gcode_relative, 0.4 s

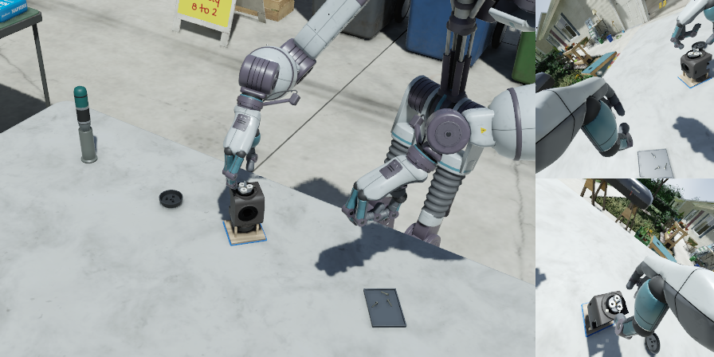R 676 -69 171, 0 1 -100, 92 40 1, 40, tips 22 17 145, 22 100 146, 8 54 92. L 621 298 246, 0 0 -100, -94 34 0, 8, tips 24 -38 133, 26 -78 135, 9 -55 93. Base. Camera 1482 913 1112, -54 -59 -60, -76 64 5

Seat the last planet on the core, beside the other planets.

T1 G91 G1 X-8.5 Y-2.7 Z6.7 A0.1 B0.0 C-8.1 S39.5
T2 G91 G1 X0.0 Y0.0 Z0.0 A0.0 B0.0 C0.0 S7.7
